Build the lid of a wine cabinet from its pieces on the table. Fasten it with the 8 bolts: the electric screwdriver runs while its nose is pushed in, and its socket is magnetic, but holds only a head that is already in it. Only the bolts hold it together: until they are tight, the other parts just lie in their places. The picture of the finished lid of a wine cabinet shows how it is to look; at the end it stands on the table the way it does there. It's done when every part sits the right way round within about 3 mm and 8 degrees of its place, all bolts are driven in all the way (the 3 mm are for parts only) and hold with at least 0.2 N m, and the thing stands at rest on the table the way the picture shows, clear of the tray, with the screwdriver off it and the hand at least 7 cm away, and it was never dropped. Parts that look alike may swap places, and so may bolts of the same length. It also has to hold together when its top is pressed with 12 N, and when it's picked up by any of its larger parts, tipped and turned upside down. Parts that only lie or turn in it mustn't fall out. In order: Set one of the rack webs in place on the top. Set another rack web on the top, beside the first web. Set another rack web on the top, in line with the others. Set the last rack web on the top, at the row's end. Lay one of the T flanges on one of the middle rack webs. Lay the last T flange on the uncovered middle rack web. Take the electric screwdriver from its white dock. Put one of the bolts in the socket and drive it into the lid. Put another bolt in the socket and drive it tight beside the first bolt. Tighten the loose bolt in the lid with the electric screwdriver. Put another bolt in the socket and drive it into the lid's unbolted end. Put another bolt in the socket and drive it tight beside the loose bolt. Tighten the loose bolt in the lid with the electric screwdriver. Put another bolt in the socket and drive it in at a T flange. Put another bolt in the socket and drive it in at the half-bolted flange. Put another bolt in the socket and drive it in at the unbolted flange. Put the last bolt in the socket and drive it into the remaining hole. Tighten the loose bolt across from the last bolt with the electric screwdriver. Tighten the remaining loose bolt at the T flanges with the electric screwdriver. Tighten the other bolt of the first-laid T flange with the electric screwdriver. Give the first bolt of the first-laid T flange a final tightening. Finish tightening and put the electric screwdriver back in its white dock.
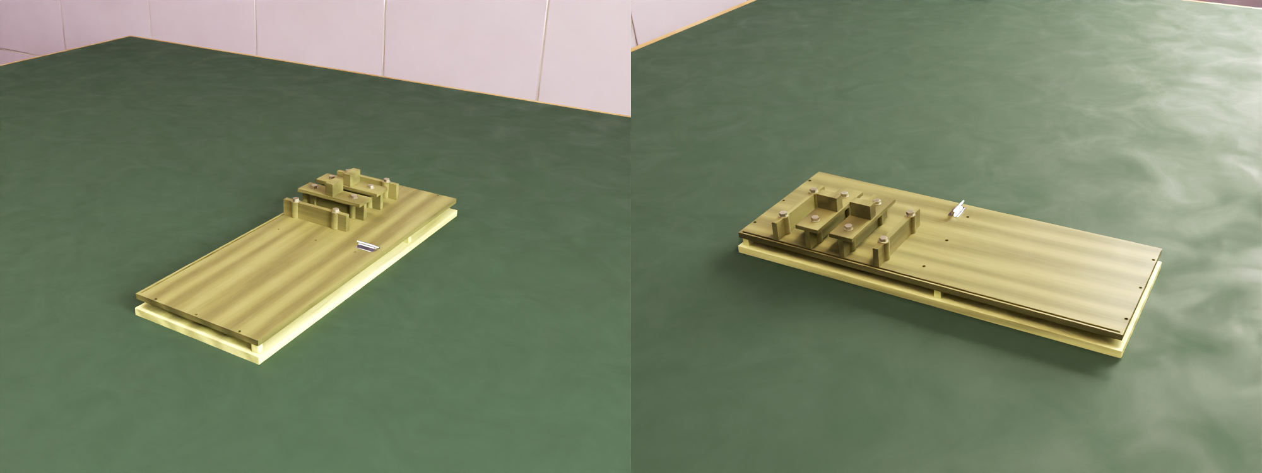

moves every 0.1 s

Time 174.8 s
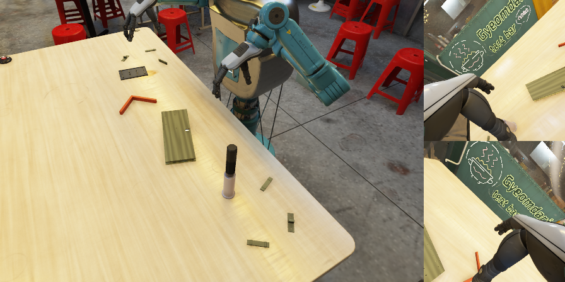C545 R440613504500600500413500450096t515488623i521606624m504606625e434600574 L518620431500600500587500550096t515512623i521394624m504394625e591621433

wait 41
Li499500500m500504500
Li498500500m500524497
Li496500500m501550480
Li495500500m502554456
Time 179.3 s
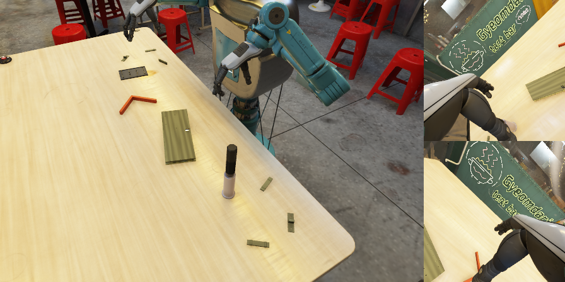C545 R440613504500600500413500450096t515488623i521606624m504606625e434600574 L518620431500600500587500550089t515512623i519394624m505422620e591621433

Lm501533457
Lm501512474
hold
Lm500501495
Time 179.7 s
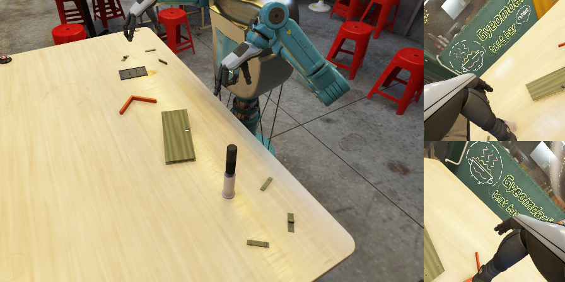C545 R440613504500600500413500450096t515488623i521606624m504606625e434600574 L518620431500600500587500550071t515512623i515396624m506456578e591621433

hold
hold
hold
L498503501t500495501i500507501
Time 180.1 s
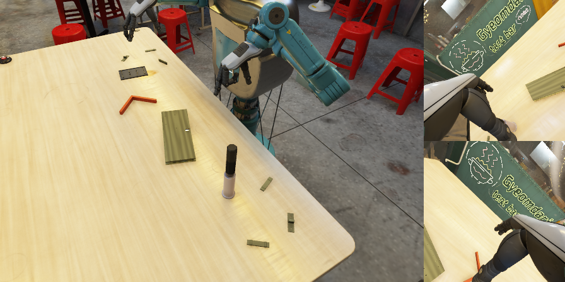C545 R440613504500600500413500450096t515488623i521606624m504606625e434600574 L518620431500600500587500550071t515512623i515397625m506456575e591621433

L495508501501501500500t500489501i500512501
L490517502502503501500t500488501i500511500
L485526503502504501500t500489499i500506498
L481533505503505502500t500490494i500507490
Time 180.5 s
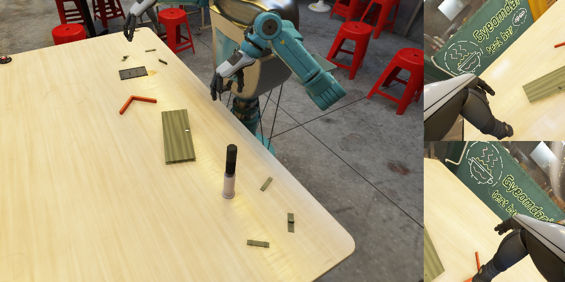C545 R440613504500600500413500450096t515488623i521606624m504606625e434600574 L513628432499600502589500546049t515497624i515411625m506456575e590626433

L478538505505507502500t500488486i500511482
L476541505506509502500t501489484i501510484
L474542504505509503500t501491488i501509491
L475541504505508503500t501489494i501510498
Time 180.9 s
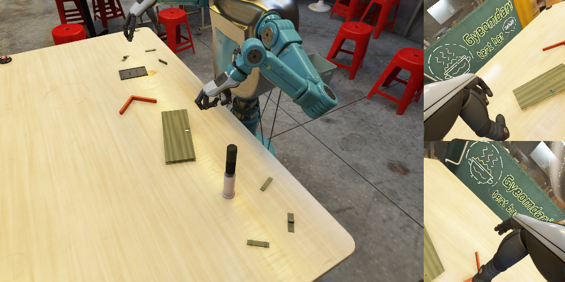C545 R440613504500600500413500450096t515488623i521606624m504606625e434600574 L503645435497599511594499535028t517483608i516425608m506456575e588636435

L476538504505508503500t501490498i501505500
L479535504504507502500t500496499i501505500
L482532503503505502500i500503500
L494527498502505501500t500501500
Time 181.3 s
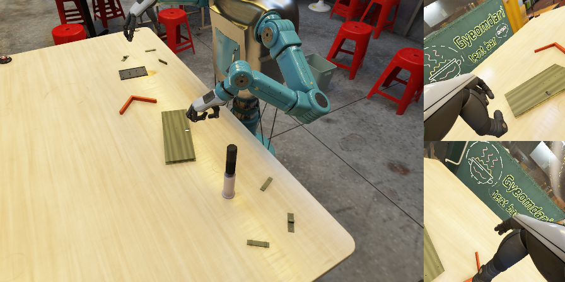C545 R440613504500600500413500450096t515488623i521606624m504606625e434600574 L495660436496599517596500526018t517477606i517431608m506456574e585644438

L513523491500507501500t500499500
L529521484498509501500t499500500i500501500
L538521480497511501500t500495499i501506498m501500498
L541522478497513500500t501491497i502510496m501500497
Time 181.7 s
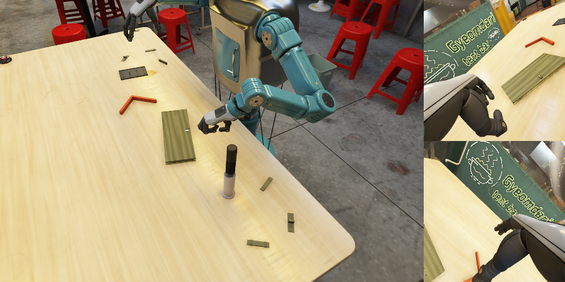C545 R440613504500600500413500450096t515488623i521606624m504606625e434600574 L507669429496599515599502513014t517474606i518435607m506456573e593649444

L542522478497515500500t501489497i502510496m500500497
L542522478497516500500t500501501i499495502m500500502
L542523477497516500500m500500502
L542524477496516500500m500500502
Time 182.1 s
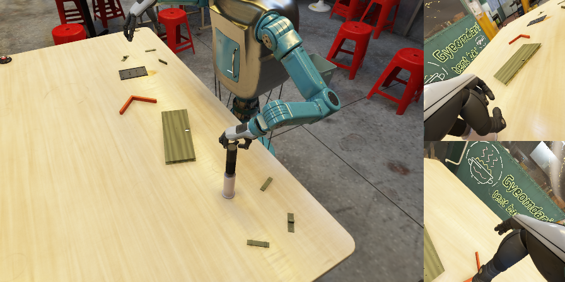C545 R440613504500600500413500450096t515488623i521606624m504606625e434600574 L524678420498599511599503490012t517472606i517434607m506456574e600652451

L542523478496517500500m500500501
L541524478496518500500
L540525478496519500500
L536525480496519499500
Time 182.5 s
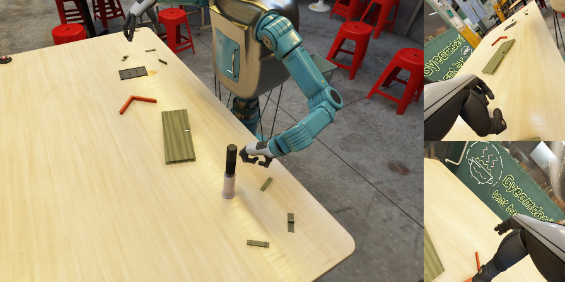C545 R440613504500600500413500450096t515488623i521606624m504606625e434600574 L542689411499600506594503465014t517473606i517432608m506456574e603652453

L532525483496518499500
L526525487496517500500
L519526491496515500500
L512524494497512500500
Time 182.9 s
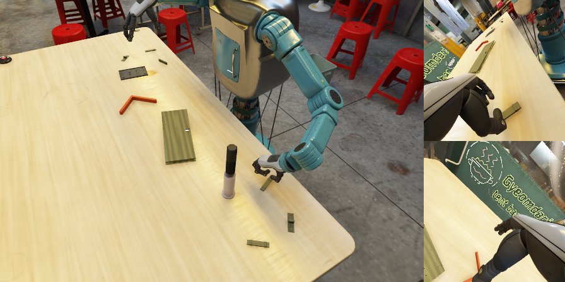C545 R440613504500600500413500450096t515488623i521606624m504606625e434600574 L552700406500600501583501445014t517473606i517432608m506456574e602650451

L506520497498507499500
L502513499499503499500
L500506500
hold
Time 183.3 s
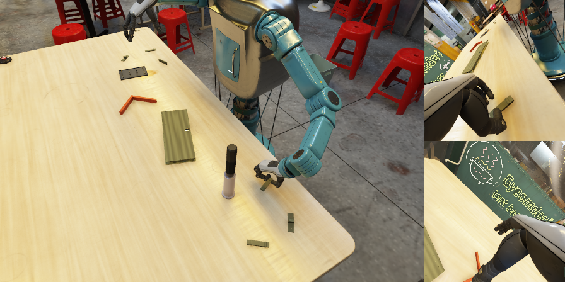C545 R440613504500600500413500450096t515488623i521606624m504606625e434600574 L553704405500600500581500441014t517473606i517432608m506456574e600651450

L499500500500500500500
hold
L500500500
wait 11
L500503500
L499509501
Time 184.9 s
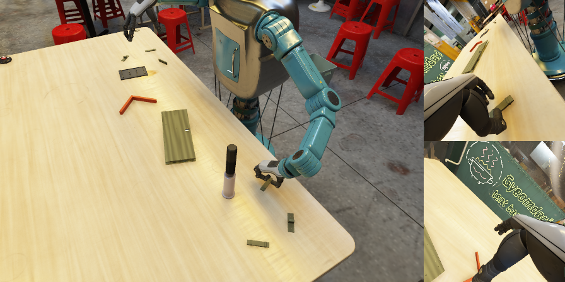C545 R440613504500600500413500450096t515488623i521606624m504606625e434600574 L552705405500600500581500441014t517473606i517432608m506456574e600651450

L499514501500501501500
L499514500
L500511500
hold
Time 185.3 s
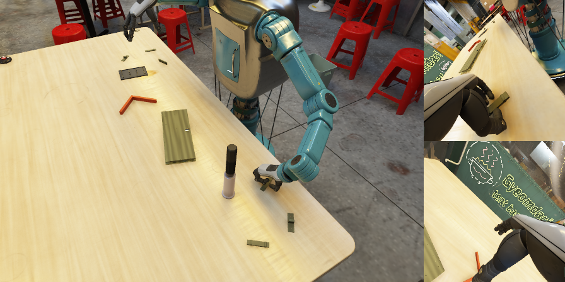C545 R440613504500600500413500450096t515488623i521606624m504606625e434600574 L552710405499600500580501440014t517473606i517432608m506456574e598653450

hold
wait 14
Lt501495500i501505500
hold
Li500505500
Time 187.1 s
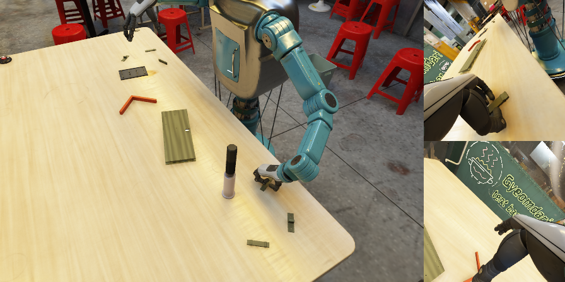C545 R440613504500600500413500450096t515488623i521606624m504606625e434600574 L552710405499600500580501440009t518470606i518436608m506456574e598653450

Lt500498500i500505500
Li501505500
Lt500499500i501505500
Li500501500
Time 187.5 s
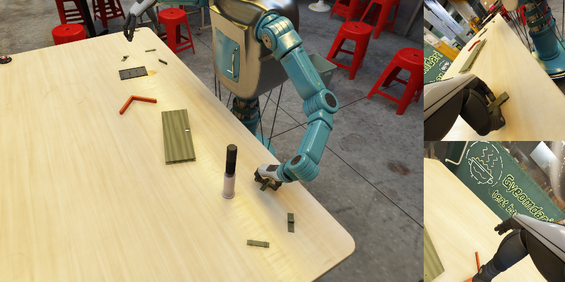C545 R440613504500600500413500450096t515488623i521606624m504606625e434600574 L552710405499600500580501440005t518468606i519441608m506456574e598653450

Lt500499499i500502499m500500499
Lt500497498i500503497m500500497
Li501504497
Lt500495499i501506498m500500497
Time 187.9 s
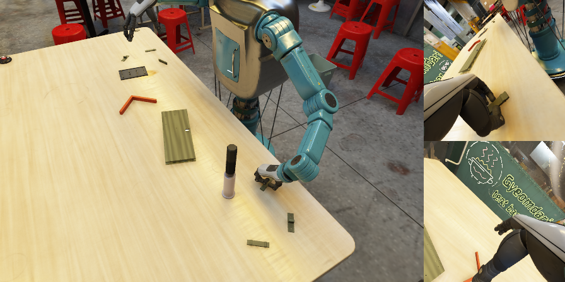C545 R440613504500600500413500450096t515488623i521606624m504606625e434600574 L552710405499600500580501440003t518467606i518441607m507456572e598653450

Lm500500497
Lm500500497
Lt501496498m500500497
Lm500500497
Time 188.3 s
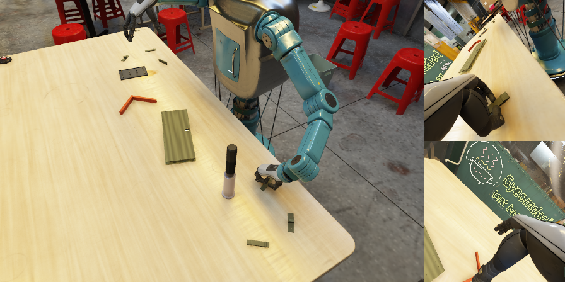C545 R440613504500600500413500450096t515488623i521606624m504606625e434600574 L552710405499600500580500440003t518467606i518442608m507456568e598653450

Lm500500497e497506503
Lt500496498m500500497
Lm500500497
Lm500499498
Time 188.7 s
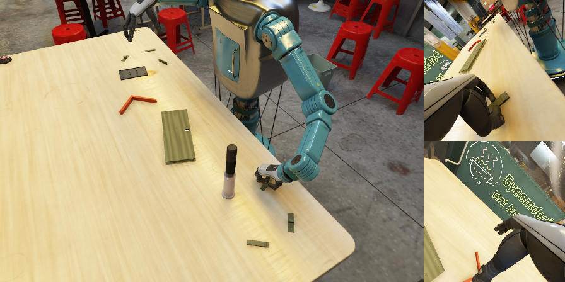C545 R440613504500600500413500450096t515488623i521606624m504606625e434600574 L552710405499600500580500440003t518467606i518442608m507456564e598654451

Lm500499498
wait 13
R501501499 L500499500
R502505496e500500500 L500491501
R505511492499499500500e500499500 L498481502500501500500i501504498
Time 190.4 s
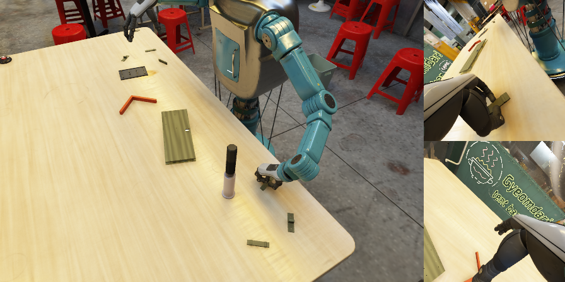C545 R440614504500600500413500450096t515488623i521606624m504606625e434600574 L552708405500600500580500440003t518467607i518443607m507455563e598654451

R509519486497497500500e500498501 L492471507500504500500
R513527480496496500500e500498500 L484465513500507500500
R516534475495495500500e501497499 L474466520500509500500
R517539472493495500500e502500496 L467471526501509500500t500495497
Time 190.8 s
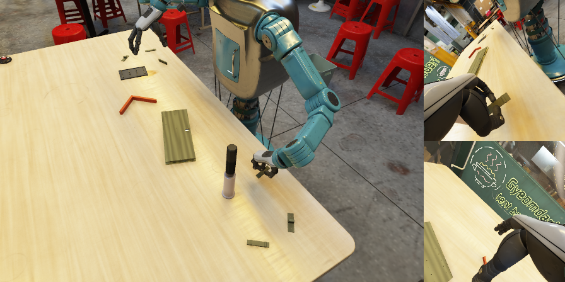C545 R445625496500600496416497446096t515488623i521606624m504606625e434599574 L546695410500600500575500433003t518467607i519443607m507455563e600651450

R518541470492494500500 L463474529501509500500
R519543469492493499500e503523488 L462476530500508500500
R518543469492492499500 L461477530500508500500
R518541471491492500500 L460478530501508501500t501496497
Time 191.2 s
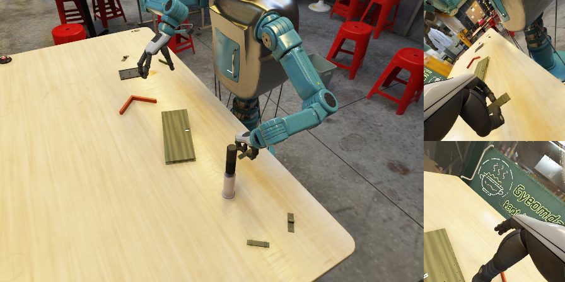C545 R453642483501599485421492439096t515488623i521606624m504606625e436606569 L530685423501600499566499425003t518467607i519443607m507455563e596650446

R517541472490492500500 L459479531501507501500i500503499
R517542472490492500500 L459481532501507501500
R517543471491492500500 L458481532501507501500
R518542469491492500500 L459481530501506501500
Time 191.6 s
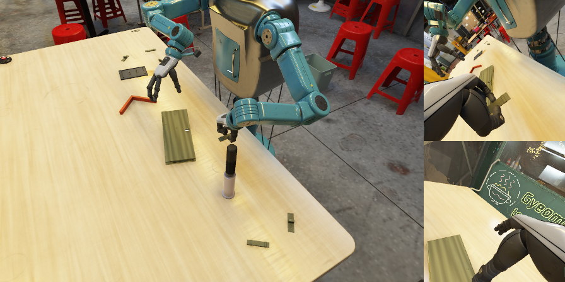C545 R460659471504596473429484432096t515488623i521606624m504606625e439620565 L513677436501600500558499418003t518467607i519443607m507455563e585649441

R518541469491492500500 L463483526500505501500
R518541470491493500500 L468486523500505501500
R518541471491493500500e522540490 L473487520501504501500
R517541472492493500500 L477488516501503500500e476498496
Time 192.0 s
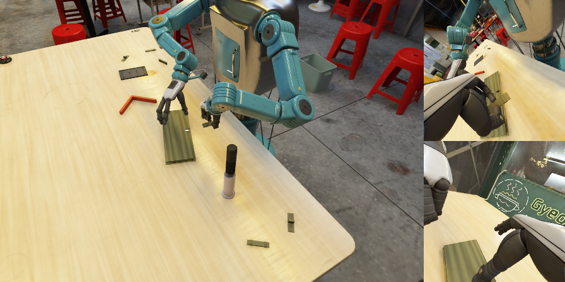C545 R468676458508593463436476427096t515488623i521606624m504606625e447634559 L500670446500600500552499414003t518467607i519443607m507455563e572650438

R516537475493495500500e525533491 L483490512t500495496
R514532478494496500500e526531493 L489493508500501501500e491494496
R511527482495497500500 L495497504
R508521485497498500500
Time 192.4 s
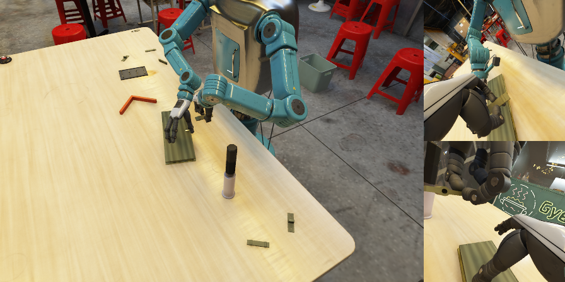C545 R474690448511589456441470425096t515488623i521606624m504606625e457646556 L495667449500600500550500413003t518466606i518442607m507455563e567648436

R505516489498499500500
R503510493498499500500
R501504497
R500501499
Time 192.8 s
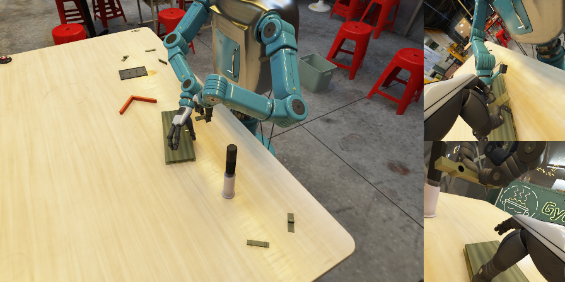C545 R476694445511588454443468424096t515488623i521606624m504606625e461648554 L495667449500600500550500413003t518466606i518442607m507455563e567648436

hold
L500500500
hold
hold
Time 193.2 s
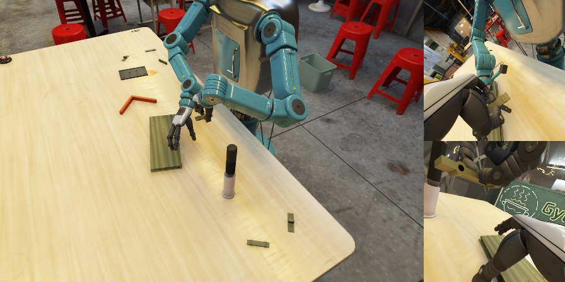C545 R476694445511588454443468424096t515488623i521606624m504606625e462648554 L495667449500600500550500413003t518466606i518442607m507455563e567648436

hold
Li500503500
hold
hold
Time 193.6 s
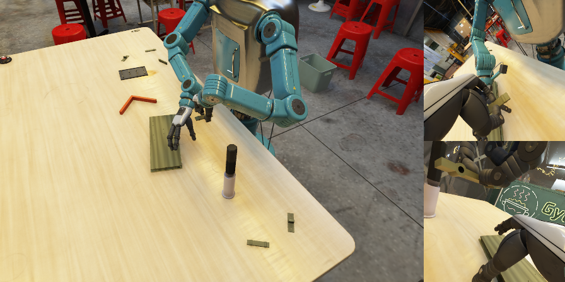C545 R476694445511588454443468425096t515488623i521606624m504606625e462648554 L495667449500600500550500413003t518466606i518442608m507455563e567648436

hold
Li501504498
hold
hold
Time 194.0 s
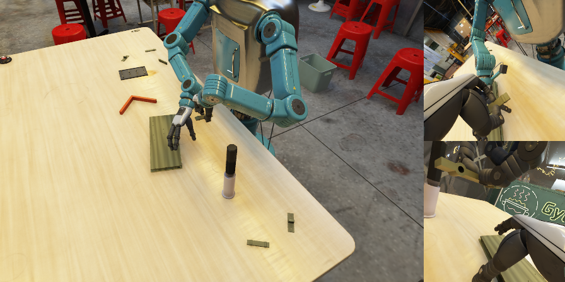C545 R476694445511588454443468425096t515488623i521606624m504606625e462648554 L495667449500600500550500413003t518466606i519442608m507455563e567648436

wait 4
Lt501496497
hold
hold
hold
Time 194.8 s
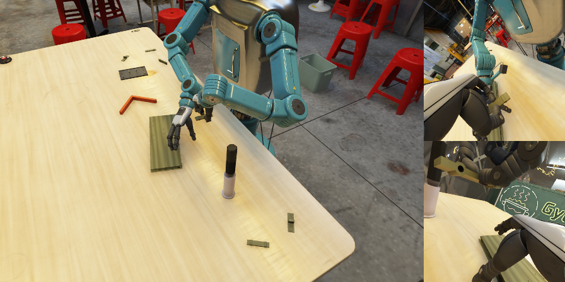C545 R476694445511588454443468425096t515488623i521606624m504606625e462648554 L495667449500600500550500413003t518466606i519442608m507455563e567648436

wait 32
R500498500
R501491500
R499482502
R494475512501500500500
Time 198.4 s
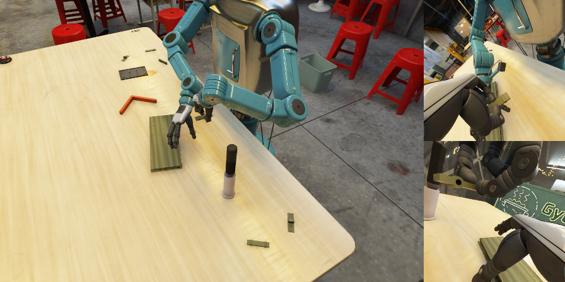C545 R476691445511588454443468425096t515488623i521606624m504606625e460647554 L495667449500600500550500413003t518466606i519442608m507455563e567648436

R487474525503501500500
R481479538503501500500
R477485545503501499500
R475491549503501499500e467495542
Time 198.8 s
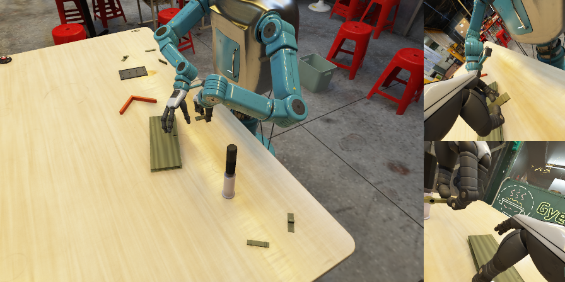C545 R469682459511590457441471424096t515488623i521606624m504606625e448645566 L495667449500600500550500413003t518466606i519442608m507455563e567648436

R475493549503501499500
R475495548e474492545
R474496548502501500500
R475497549503501500500
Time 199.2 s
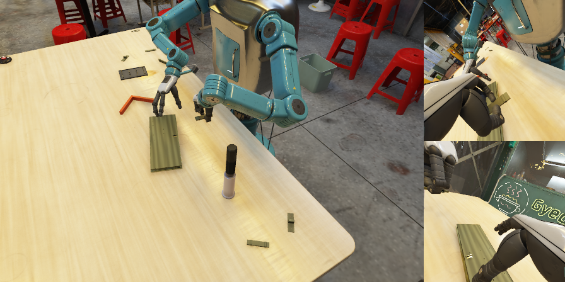C545 R458679479510591459440473425096t515488623i521606624m504606625e437642584 L495667449500600500550500413003t518466606i519442608m507455563e567648436

R476498550503501499500e484490549
R476499549503501499500
R476499548
R475498547502500499500e494485551
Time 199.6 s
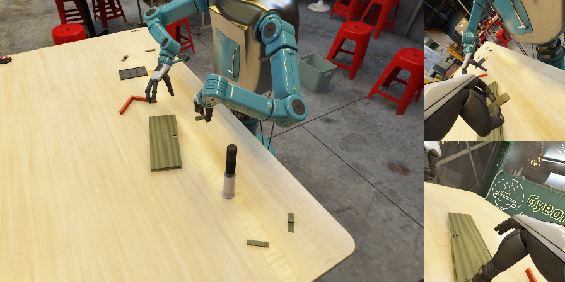C545 R448678499510592462439476425096t515488623i521606624m504606625e431638605 L495667449500600500550500413003t518466606i519442608m507455563e567648436

R475498548502501499500
R474499549502501500500
R475499550502501500500e507480553
R476499550
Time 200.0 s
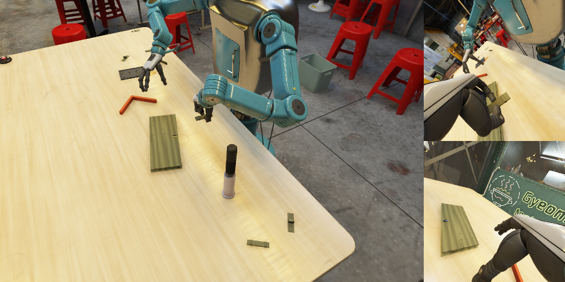C545 R437678520510593464438478425096t515488623i521606624m504606625e432631627 L495667449500600500550500413003t518466606i519442608m507455563e567648436

R477498548502501499500
R478499545
R480498541502500499500
R483498536
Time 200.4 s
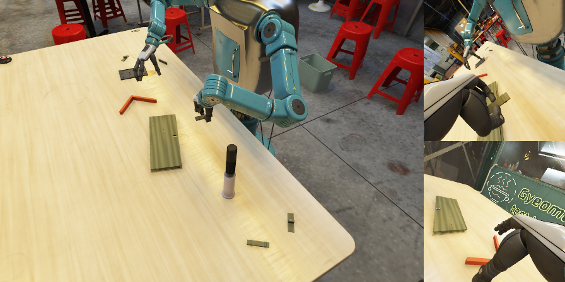C545 R428677539511593466437480425096t515488623i521606624m504606625e439624646 L495667449500600500550500413003t518466606i519442608m507455563e567648436

R485497530501500500500
R488498524501501500500
R491498517
R495499509
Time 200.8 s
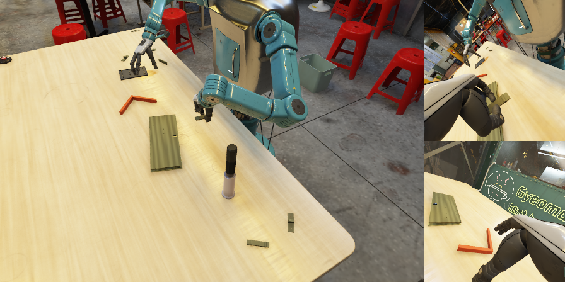C545 R423676549511594467437481425096t515488623i521606624m504606625e444619654 L495667449500600500550500413003t518466606i519442608m507455563e567648436

hold
hold
hold
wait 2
B497496500
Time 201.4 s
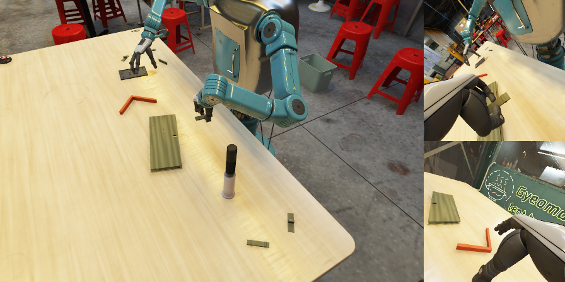C545 R423676550511594467437481425096t515488623i521606624m504606625e444619654 L495667449500600500550500413003t518466606i519442608m507455563e567648436

B490487500
B482476500
B474465500
B468458500
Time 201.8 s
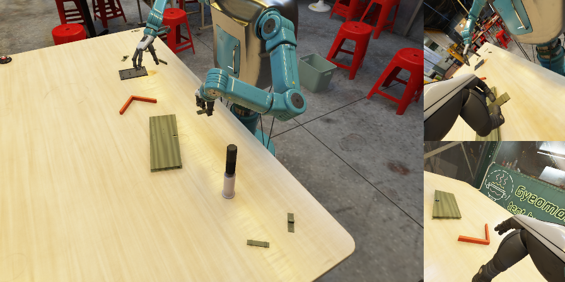C545 R424676561511594467437481425096t515488623i521606624m504606625e446619666 L496667461500600500550500413003t518466606i519442608m507455563e568648448

B466455500
B467456500
B470461500
B476469500
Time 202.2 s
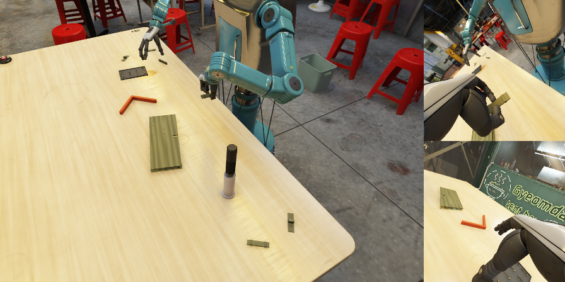C545 R427676586511594467437481425096t515488623i521606624m504606625e449619690 L499667485500600500550500413003t518466606i519442608m507455563e571648471

B485480500
hold
hold
hold
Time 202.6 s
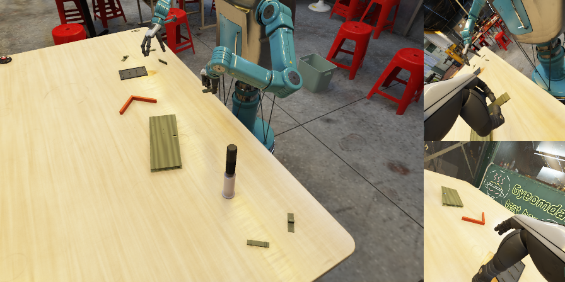C545 R428676592511594467437481425096t515488623i521606624m504606625e449619696 L500667491500600500550500413003t518466606i519442608m507455563e572648478

hold
hold
hold
hold
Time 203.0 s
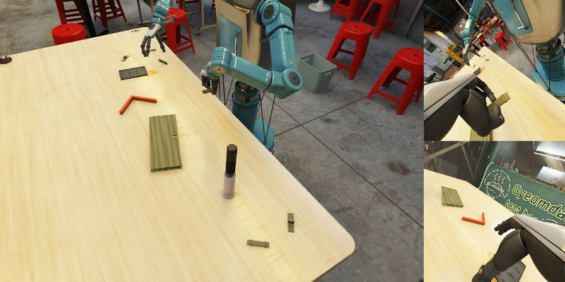C545 R428676591511594467437481425096t515488623i521606624m504606625e449619696 L500667491500600500550500413003t518466606i519442608m507455563e572648477

hold
hold
hold
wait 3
L498501501500498500500
